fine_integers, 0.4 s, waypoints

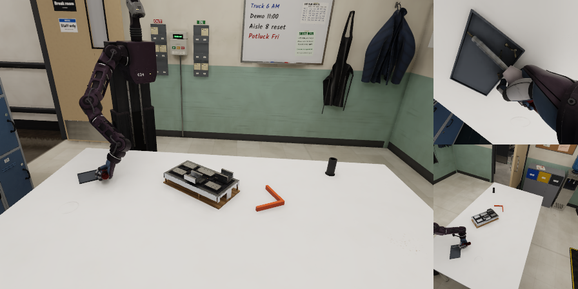R 389 -437 29, -26 -93 -26, 18 22 -96, 0, tips 30 53 86, 16 29 60, 4 28 60, -7 24 57, -18 24 55. Base. Camera 1539 -703 671, -68 61 -41, 66 75 2
38922,-43746,2903,-4612,-23724,18514,0,3000,5318,8617,1635,2943,5989,427,2759,6013,-733,2429,5653,-1768,2390,5535,0,0,0

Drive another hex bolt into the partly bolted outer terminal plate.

39390,-43879,4928,-4704,-23764,18599,0,2878,5515,8527,1810,3829,4574,433,3830,4998,-910,3526,4647,-1856,3489,3730,-1,-8,2
